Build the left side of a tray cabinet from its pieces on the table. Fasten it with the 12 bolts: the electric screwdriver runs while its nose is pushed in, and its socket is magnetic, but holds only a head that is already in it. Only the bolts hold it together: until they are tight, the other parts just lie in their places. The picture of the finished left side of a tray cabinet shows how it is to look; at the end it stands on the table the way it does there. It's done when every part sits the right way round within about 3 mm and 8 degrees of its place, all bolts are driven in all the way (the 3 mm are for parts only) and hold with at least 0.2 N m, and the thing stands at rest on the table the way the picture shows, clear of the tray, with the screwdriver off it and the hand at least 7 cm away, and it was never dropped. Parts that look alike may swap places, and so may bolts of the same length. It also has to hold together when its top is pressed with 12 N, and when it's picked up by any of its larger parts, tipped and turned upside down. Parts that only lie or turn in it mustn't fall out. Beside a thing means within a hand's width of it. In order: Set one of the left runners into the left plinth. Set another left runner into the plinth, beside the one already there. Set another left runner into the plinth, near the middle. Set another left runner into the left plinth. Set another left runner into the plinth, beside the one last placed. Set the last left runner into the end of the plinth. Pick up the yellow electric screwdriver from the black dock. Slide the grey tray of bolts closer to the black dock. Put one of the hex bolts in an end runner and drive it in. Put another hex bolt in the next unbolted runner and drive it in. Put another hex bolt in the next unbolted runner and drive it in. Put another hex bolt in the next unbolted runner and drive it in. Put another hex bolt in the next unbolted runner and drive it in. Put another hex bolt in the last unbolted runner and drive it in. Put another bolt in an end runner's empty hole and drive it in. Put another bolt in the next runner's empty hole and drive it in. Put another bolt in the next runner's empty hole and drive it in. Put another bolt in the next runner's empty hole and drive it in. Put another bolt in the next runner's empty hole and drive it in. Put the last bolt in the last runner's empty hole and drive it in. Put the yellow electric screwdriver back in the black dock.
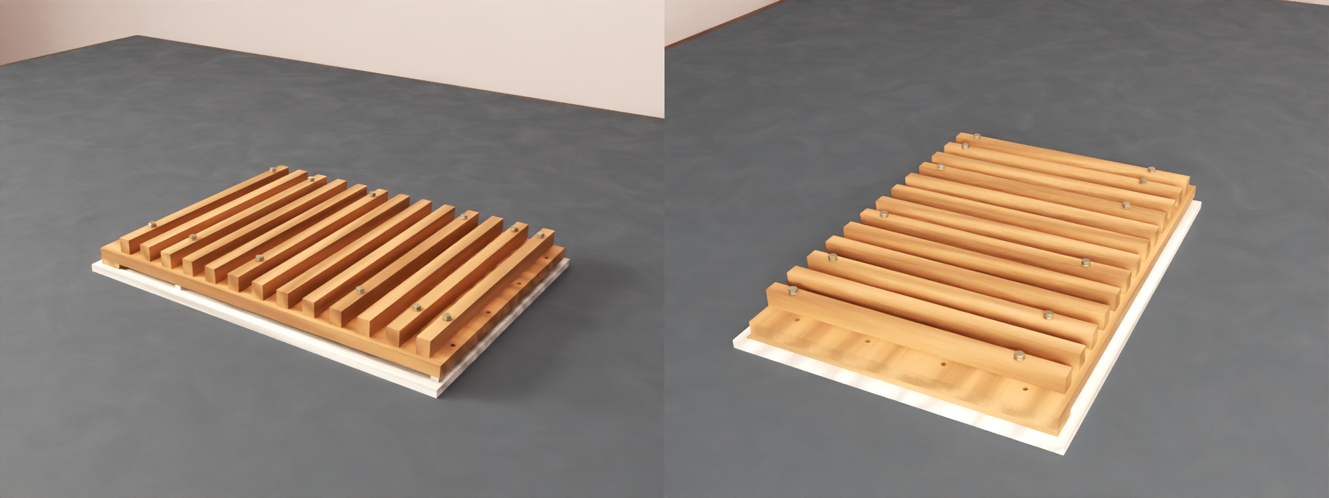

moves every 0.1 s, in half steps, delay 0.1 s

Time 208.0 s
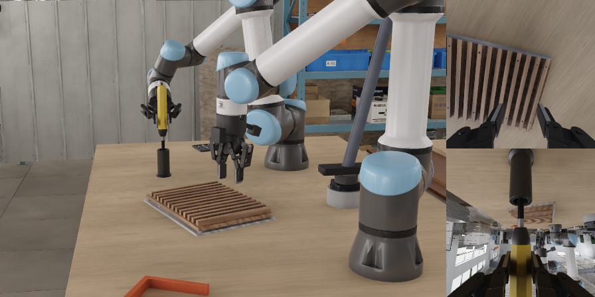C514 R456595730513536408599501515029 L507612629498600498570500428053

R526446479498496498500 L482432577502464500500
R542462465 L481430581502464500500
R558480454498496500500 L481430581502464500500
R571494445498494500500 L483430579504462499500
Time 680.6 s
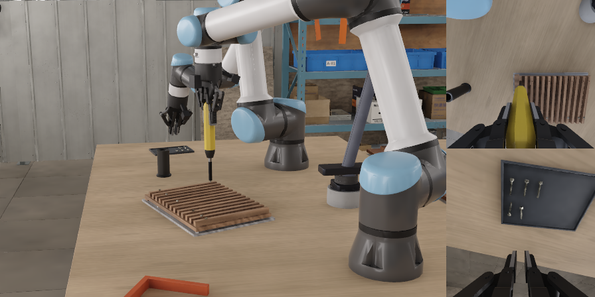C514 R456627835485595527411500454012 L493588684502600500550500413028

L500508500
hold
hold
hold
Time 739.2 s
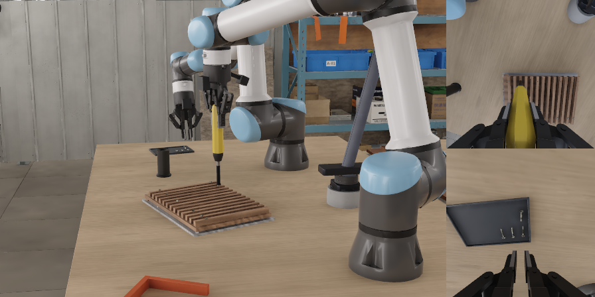C514 R470627812509594468596499526012 L499587674502600501550500413028

R488512541474502481497 L498470498
R485518548469504479500 L498484488
R485522548471504479500 L493486475
R491522536478502484500 L488486451
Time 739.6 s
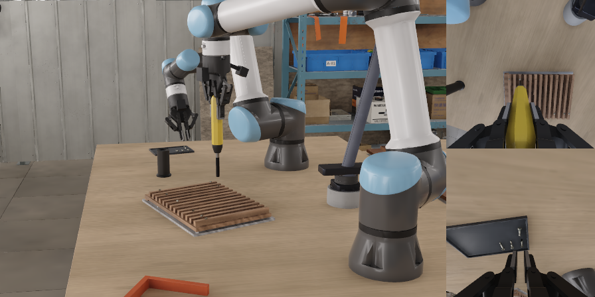C514 R467630821521585451596491525010 L499582672502600501550500413028

R494520524486500491500 L484480428
R498514511493500495500 L482476410
R500510502 L478472400
L478472396
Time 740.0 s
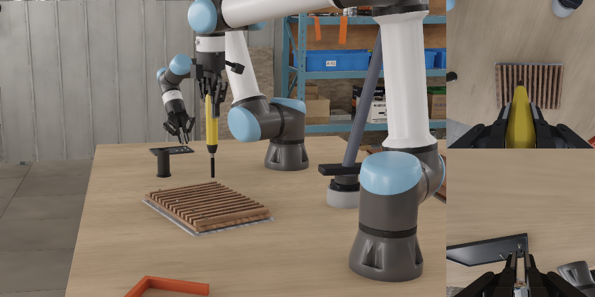C514 R466634825526578443596487526010 L495578655502600502550501413028

L480474396
L484476407
L485478425
L490484447
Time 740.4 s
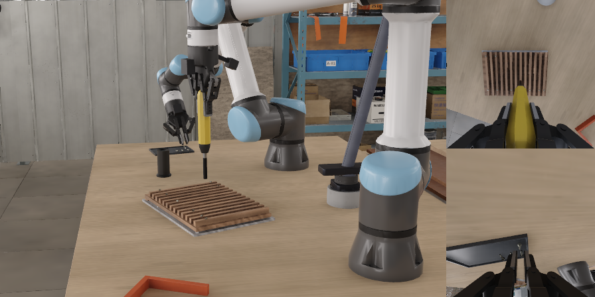C514 R466635825526578443596487526010 L491573634501600502550501413028

L493490467
L497494484
hold
hold
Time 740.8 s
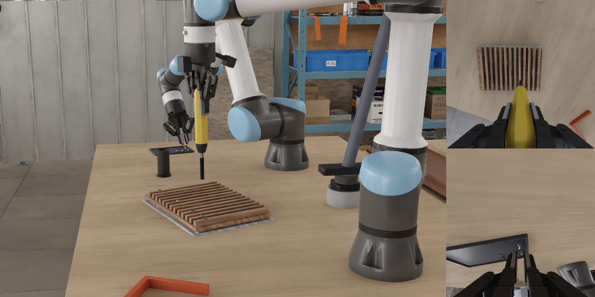C514 R466634825526578443596487526010 L490571628501600502550501413028

hold
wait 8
R500502502
R500504502
R500508500
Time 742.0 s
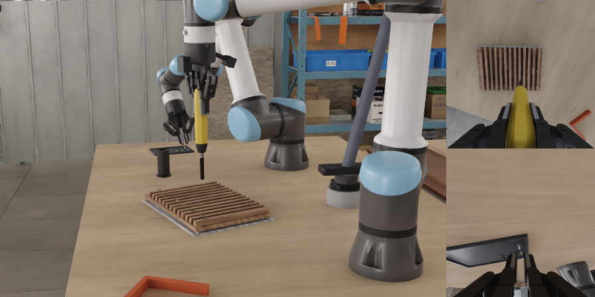C514 R466635825526578444596487526010 L490571628501600501550500413028

R500510500
R500508498
R500504498500498500500
R498502498502492500500
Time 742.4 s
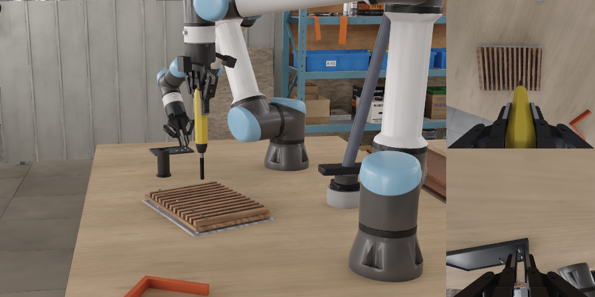C514 R466636825526578443596487526010 L490571628501600501550500413028

R496502499502488502500
R494500499500486502500
R496500499500484500500
R495500497500484500500
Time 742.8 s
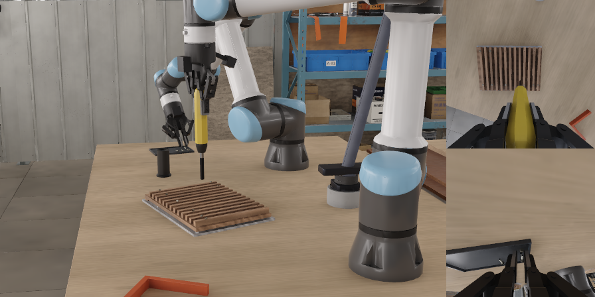C514 R465637825530579446594487533010 L490571628501600501550500413028

R495500497498486502500
R498500498496490509500
R500500500493494516500
R502500502491498516500
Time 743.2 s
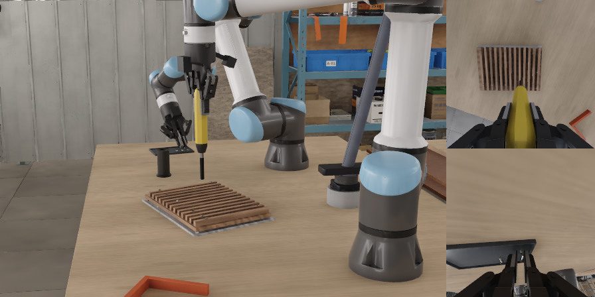C514 R464637824533579448590490542010 L490571628501600501550500413028

R502500502494500513500
hold
hold
R500500500
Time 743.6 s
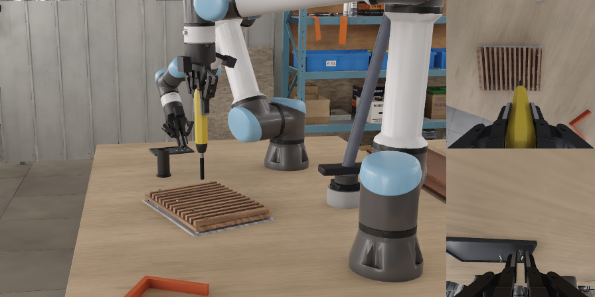C514 R465637824526580446590500544010 L490571628501600501550500413028

hold
R500500500498500500500
R500502500
R500504500
hold
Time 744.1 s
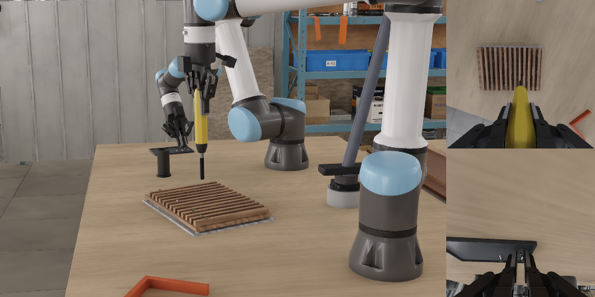C514 R465637824526579445590501544010 L490571628501600501550500413028

R500502500
R500504500
hold
hold
R500504500
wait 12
R500500500
R500498500
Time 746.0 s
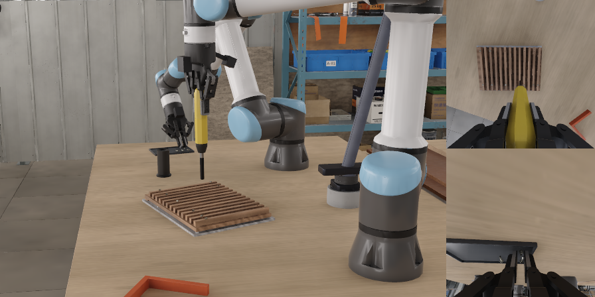C514 R465637824526579445590500544010 L490571628501600501550500413028

R500496502
R498496502
hold
hold
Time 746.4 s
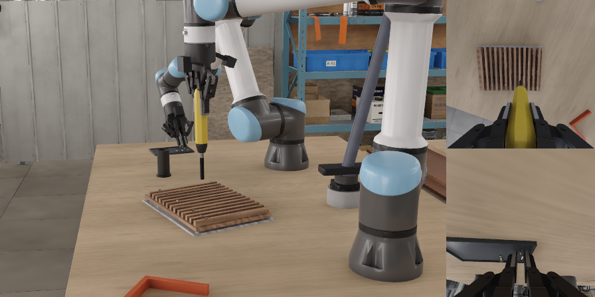C514 R464637825526579445590501544010 L490571628501600501550500413028

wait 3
R500502502
hold
R500504500
hold
hold
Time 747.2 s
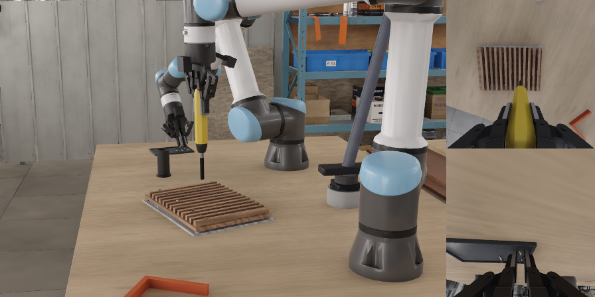C514 R464637825526579445590501544010 L490571628501600501550500413028

R500502500
R500504500
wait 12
R500504500500500500495
hold
R500504500502500500497
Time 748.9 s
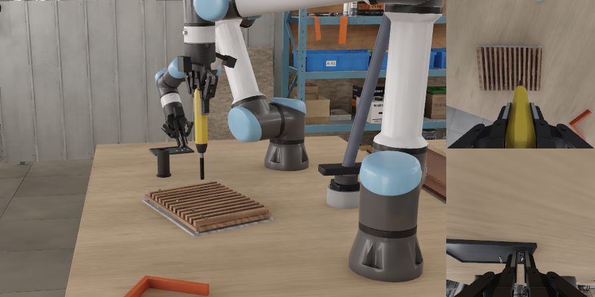C514 R464637825526579445590500544006 L490571628501600501550500413028

hold
R502504498500500500500
hold
hold
